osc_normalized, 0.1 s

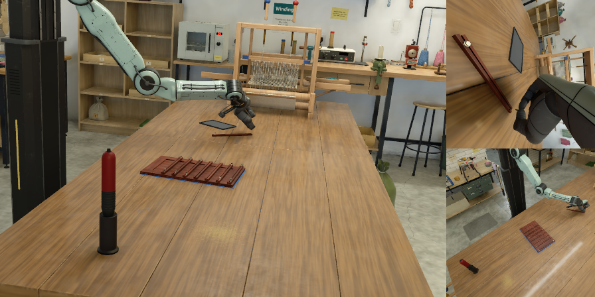R 665 420 32, 54 33 -78, -50 87 2, 0, tips 22 47 128, 25 66 130, 8 52 81, -13 49 72. Base. Camera 1140 -1741 566, -26 93 -28, 96 29 7

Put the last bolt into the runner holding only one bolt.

[0.005, -0.001, -0.020, 0.006, -0.013, 0.003, 1.00, 0.000, 0.000, 0.000, 0.000, 0.000, 0.000, 0.000, 0.000, 0.000, 0.000, 0.000, 0.000, 0.000, 0.000, 0.000]
